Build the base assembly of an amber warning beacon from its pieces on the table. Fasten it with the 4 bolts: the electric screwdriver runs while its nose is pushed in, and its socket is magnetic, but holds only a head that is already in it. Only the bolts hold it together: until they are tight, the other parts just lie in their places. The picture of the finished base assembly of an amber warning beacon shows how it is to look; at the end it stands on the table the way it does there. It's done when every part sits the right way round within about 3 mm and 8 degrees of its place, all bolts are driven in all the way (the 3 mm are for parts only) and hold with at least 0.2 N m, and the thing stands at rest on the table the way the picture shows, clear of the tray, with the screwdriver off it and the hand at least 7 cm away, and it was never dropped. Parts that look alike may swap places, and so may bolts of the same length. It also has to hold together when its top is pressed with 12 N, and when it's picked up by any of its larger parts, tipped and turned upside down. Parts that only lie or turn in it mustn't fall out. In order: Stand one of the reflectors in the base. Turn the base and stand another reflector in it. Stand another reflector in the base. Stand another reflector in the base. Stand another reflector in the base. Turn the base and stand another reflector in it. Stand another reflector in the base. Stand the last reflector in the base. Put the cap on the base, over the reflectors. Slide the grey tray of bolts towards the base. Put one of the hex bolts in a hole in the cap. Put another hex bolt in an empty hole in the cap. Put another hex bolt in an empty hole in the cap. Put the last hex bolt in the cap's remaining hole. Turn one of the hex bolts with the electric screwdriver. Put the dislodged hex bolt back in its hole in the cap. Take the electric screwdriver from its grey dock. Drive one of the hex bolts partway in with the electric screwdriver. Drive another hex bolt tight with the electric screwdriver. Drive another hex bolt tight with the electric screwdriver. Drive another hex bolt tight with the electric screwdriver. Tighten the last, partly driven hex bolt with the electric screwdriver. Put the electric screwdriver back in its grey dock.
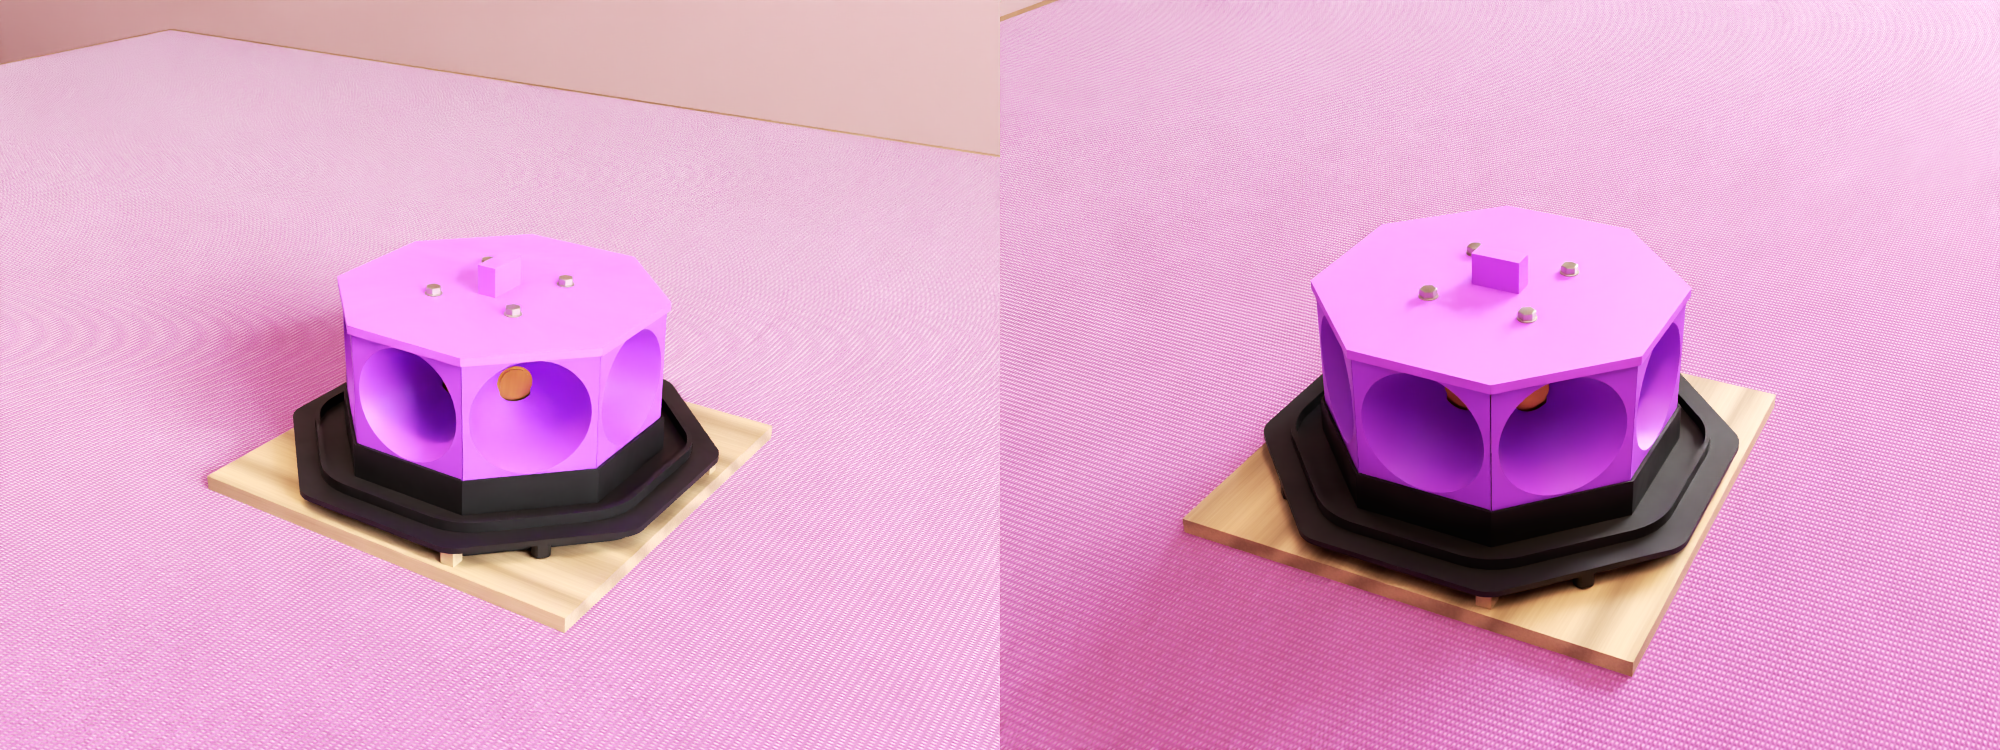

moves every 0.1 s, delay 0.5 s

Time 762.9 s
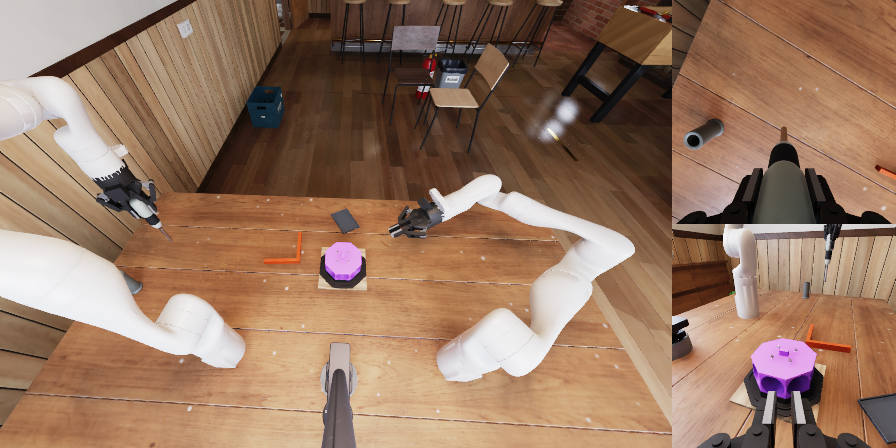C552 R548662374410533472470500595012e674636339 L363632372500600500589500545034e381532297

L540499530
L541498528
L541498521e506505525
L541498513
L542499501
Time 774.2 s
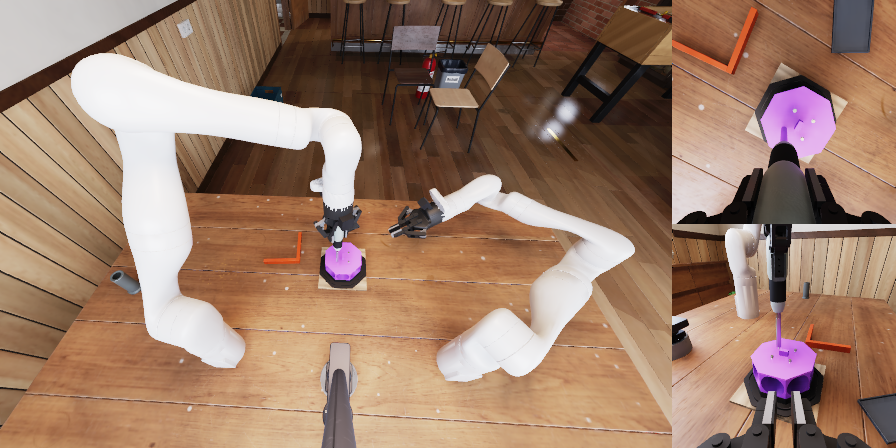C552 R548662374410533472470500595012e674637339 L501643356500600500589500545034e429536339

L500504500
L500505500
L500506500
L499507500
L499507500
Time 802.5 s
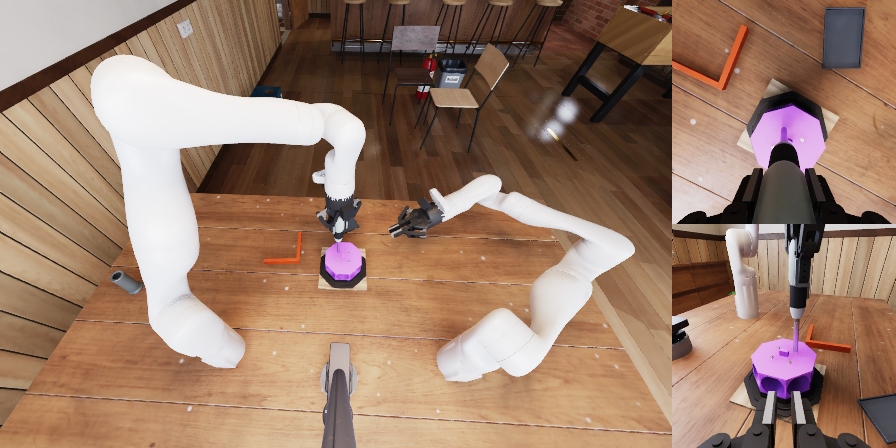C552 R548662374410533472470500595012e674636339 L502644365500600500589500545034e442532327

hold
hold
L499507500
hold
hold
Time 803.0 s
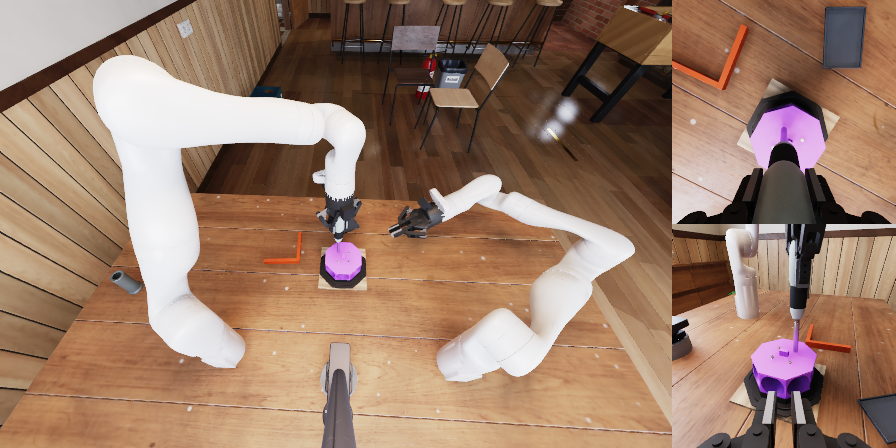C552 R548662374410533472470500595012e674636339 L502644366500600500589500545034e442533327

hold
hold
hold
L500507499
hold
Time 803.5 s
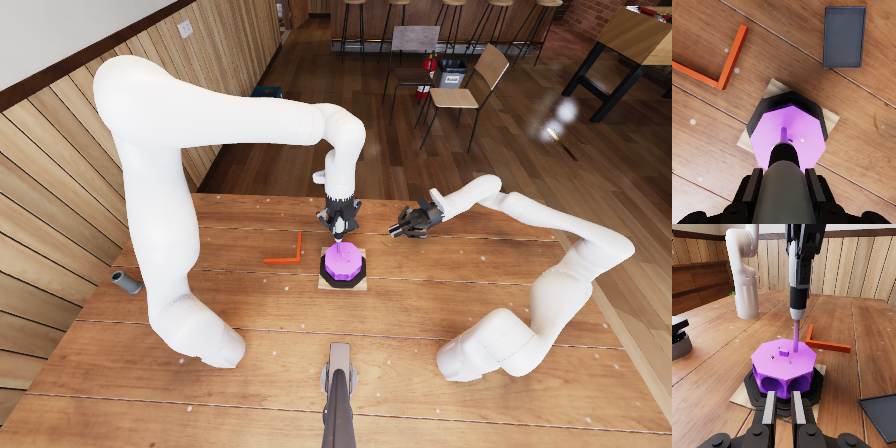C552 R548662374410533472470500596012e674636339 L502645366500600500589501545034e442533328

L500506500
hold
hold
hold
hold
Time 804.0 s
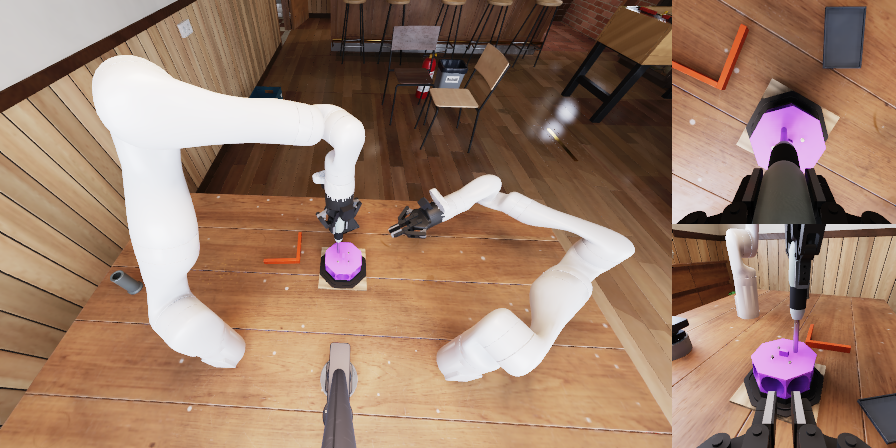C552 R548662374410533472470500595012e674636339 L502645366500600500589500545034e442533327

hold
L499507500
hold
hold
hold
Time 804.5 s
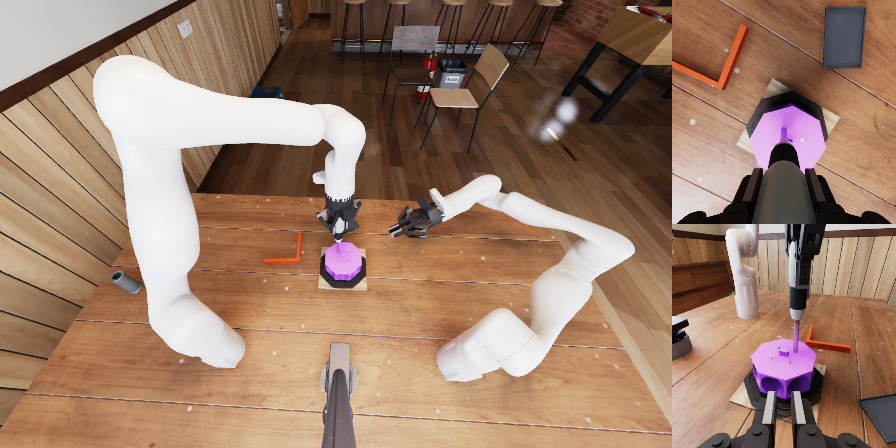C552 R548662374410533472470500595012e674636339 L502645366500600500589500545034e442533327

hold
hold
Le512499488
hold
L500507499
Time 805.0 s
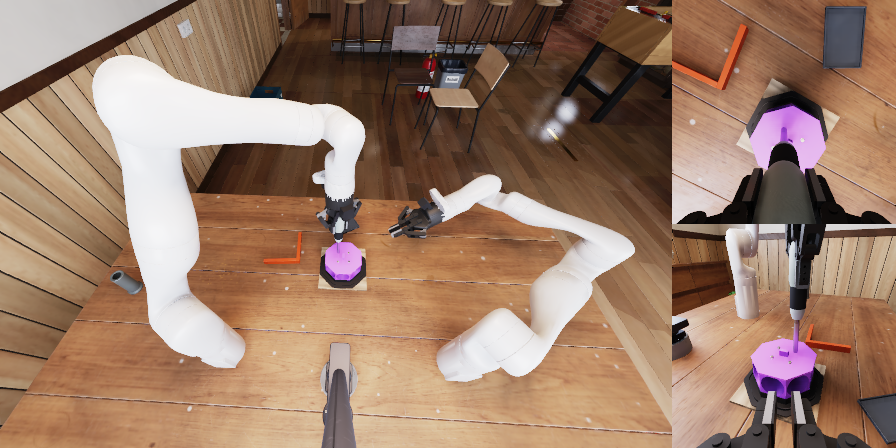C552 R548662374410533472470500595012e674636339 L502645366500600500589500545034e442533327

hold
hold
hold
hold
hold
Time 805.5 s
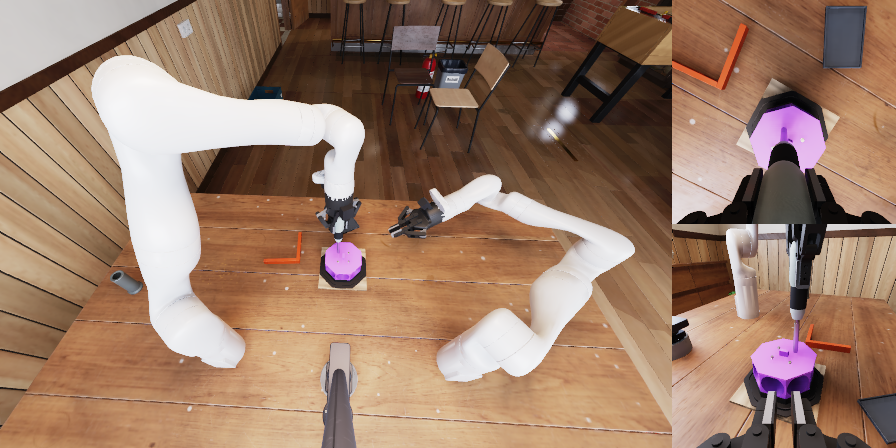C552 R549665371410533472470500596012e675640336 L503648363500600499589500545034e446536322

hold
hold
L500506500
L500504500
L500502500
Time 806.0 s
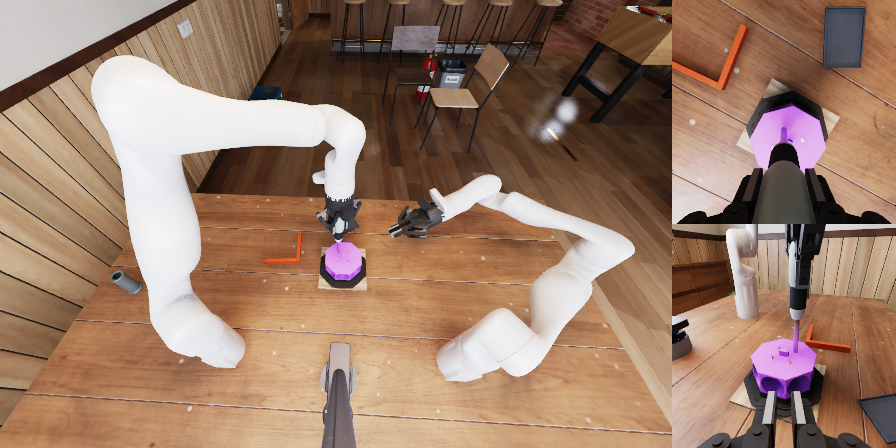C552 R548662374410533472470500595012e674636339 L502645366500600500589500545034e445532324

L499499500
L500497500
L500495500
L500490500
L501484499
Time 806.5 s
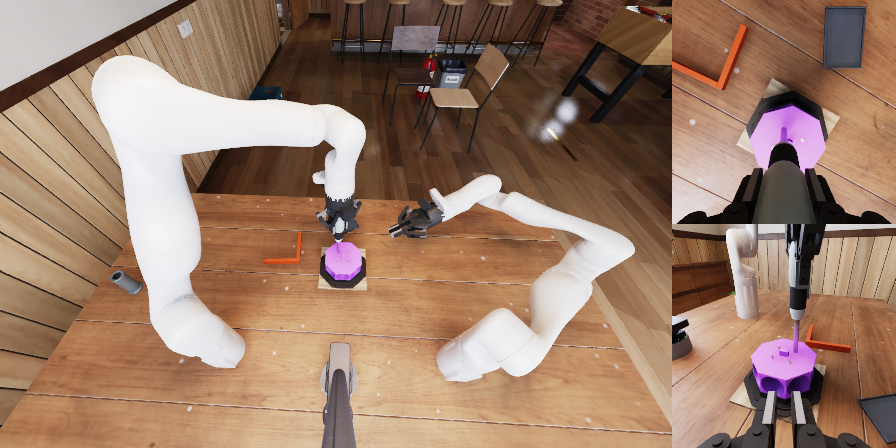C552 R548662374410533472470500595012e674636339 L502645366500600500589500545034e445532324

L504480497
L507481493
L511487487
L515490483
L516492481
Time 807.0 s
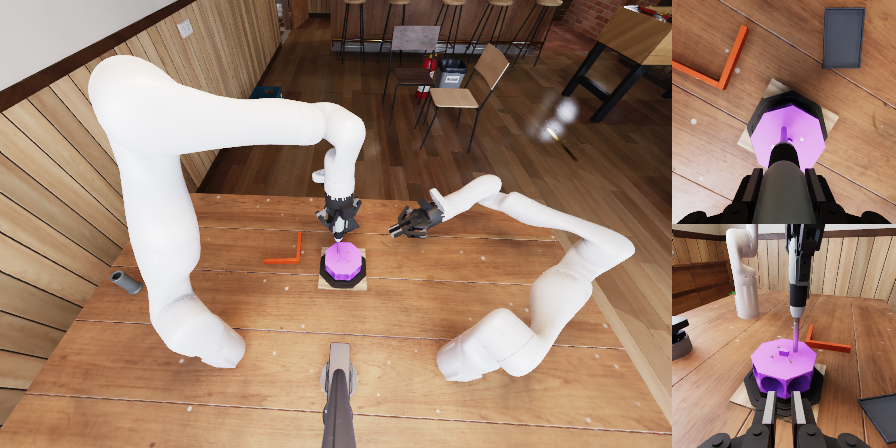C552 R548662374410533472470500595012e674636338 L502643365500600499589500545034e444532323

L515493483
L511495488
L507496492
hold
hold
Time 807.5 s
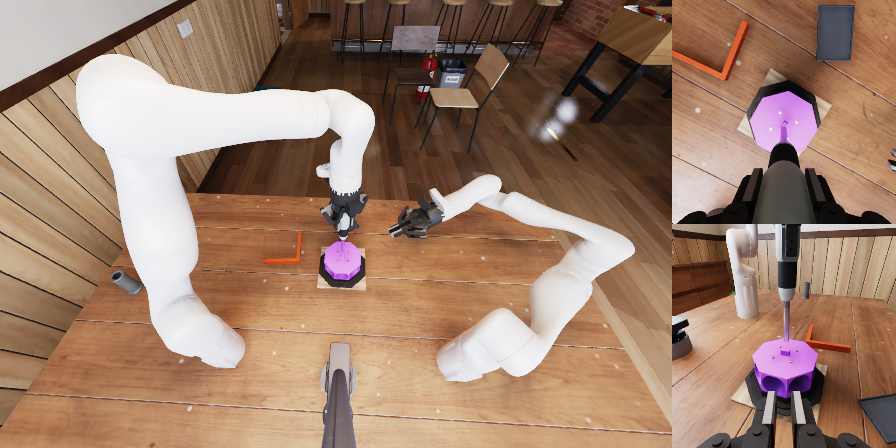C552 R548662374410533472470500595012e674636339 L506635361500600500589500545034e444531320

hold
hold
hold
hold
L501499500
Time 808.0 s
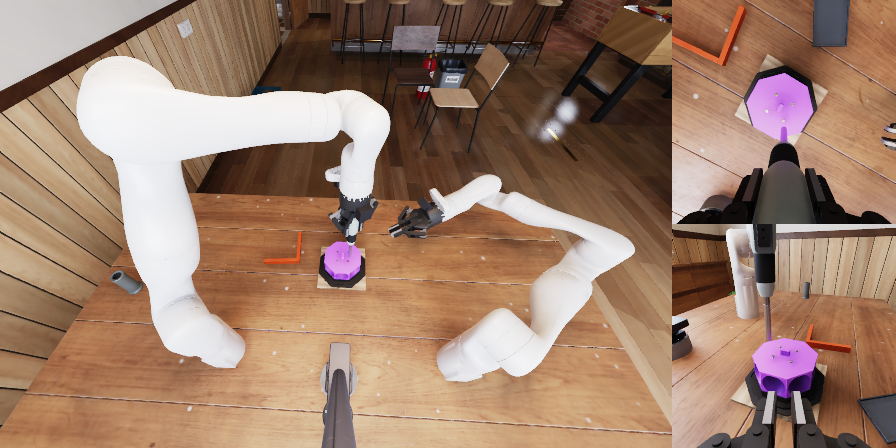C552 R548662374410533472470500595012e674637339 L511633355500600500589500545034e445531318

hold
hold
hold
hold
hold
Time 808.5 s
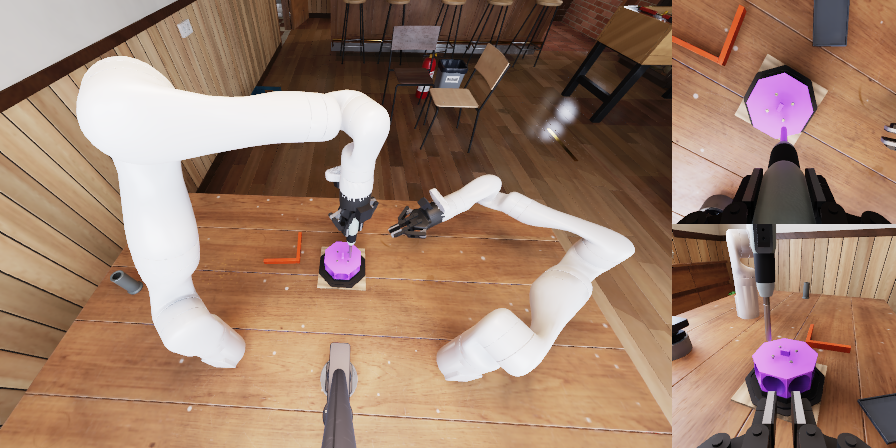C552 R548662374410533472470500595012e674636339 L511633355500600500589500545034e445531319

hold
hold
hold
hold
L500500500
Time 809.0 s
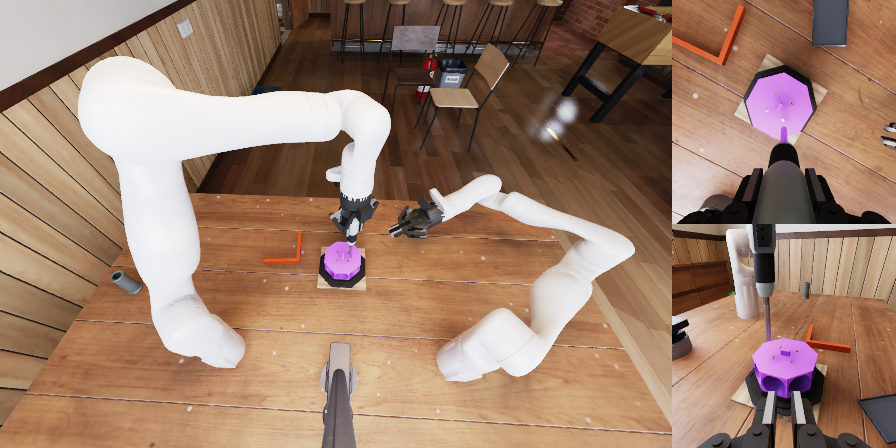C552 R548662374410533472470500595012e674636339 L511633355500600500589500545034e446531319

L499504501
L498509501
L497514502
L498515503
L498514503
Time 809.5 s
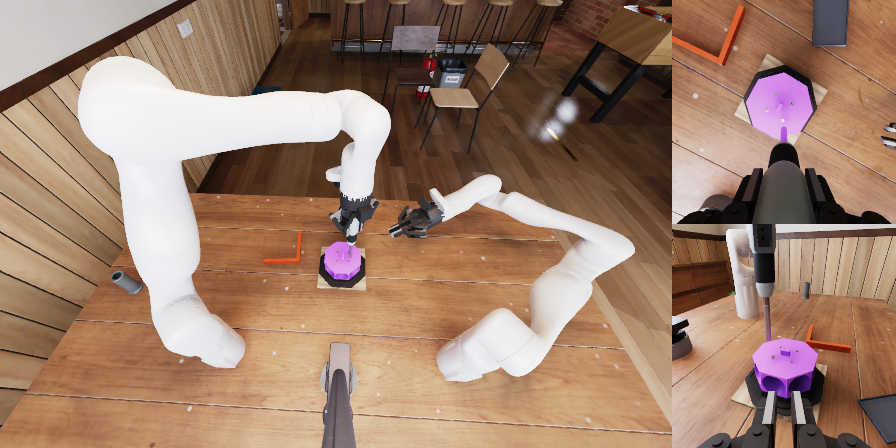C552 R548662374410533472470500595012e674636339 L511633355500600500589500545034e445531319

L498509501
L499504501
L500502500
L501501500
L501501500
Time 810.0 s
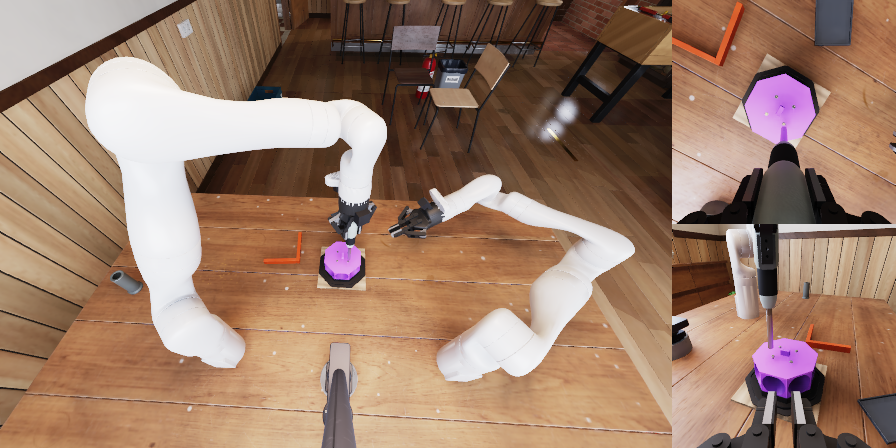C552 R548662374410533472470500596012e674636339 L511639356500600500589500545034e446531320

L500502500
L500502500
L500502500
hold
hold
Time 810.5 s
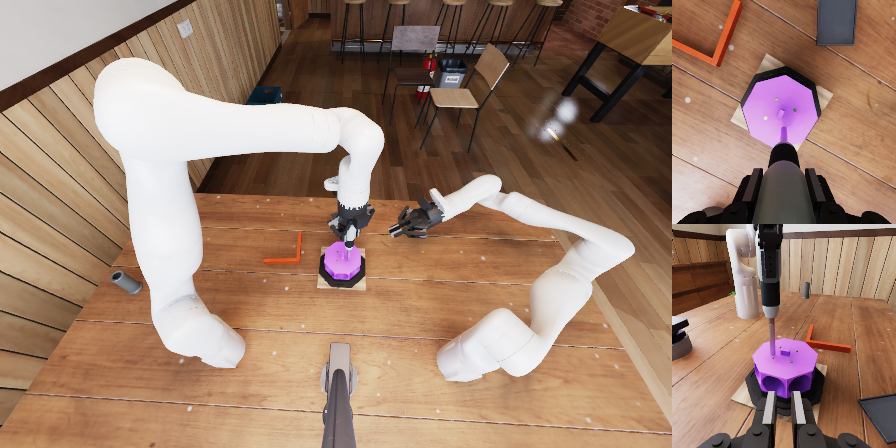C552 R548662374410533472470500596012e674636339 L510642356500600500589500545034e447532321

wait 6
L499502500
L499503500
L499505500
L500506500
L500506500
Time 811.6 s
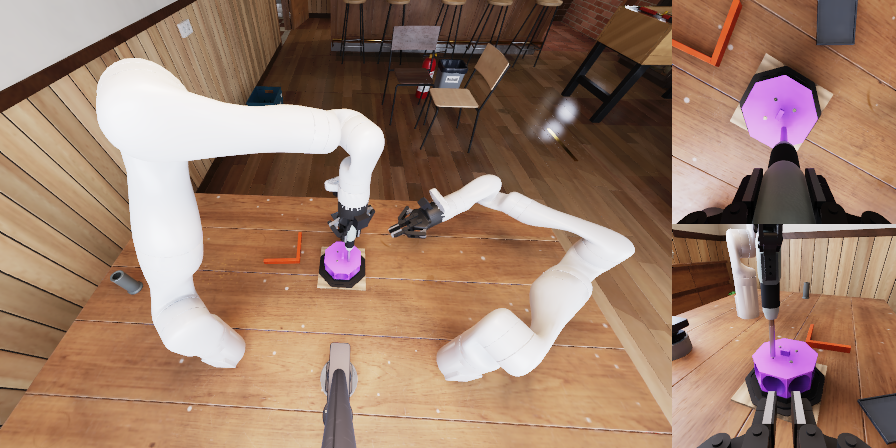C552 R548662374410533472470500595012e674636339 L510642356500600500589500545034e447532321

L499506500
L499507500
hold
hold
hold
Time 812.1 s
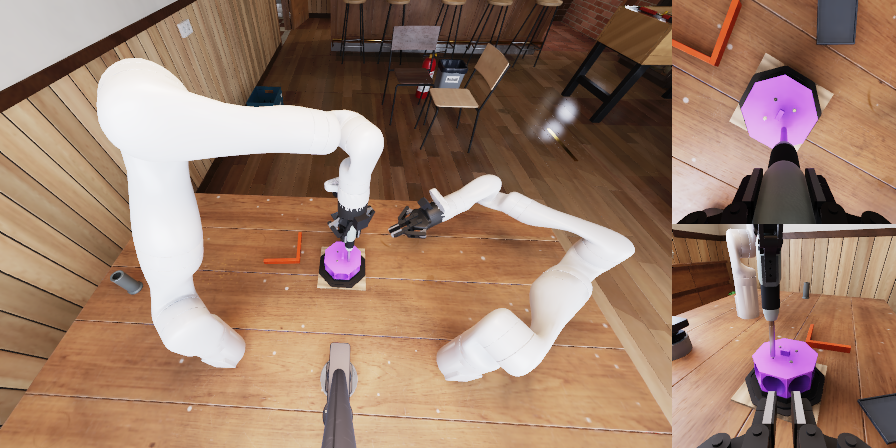C552 R548662374410533472470500595012e674636339 L510643356500600500589500545034e447532321

hold
hold
hold
hold
hold
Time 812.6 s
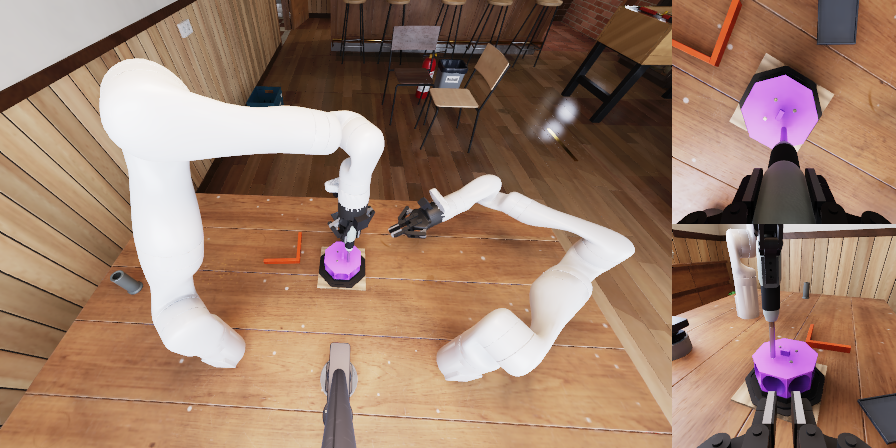C552 R548662374410533472470500595012e674636339 L510644356500600500589500545034e448532321

hold
hold
L500505500
L500506500
L499506500
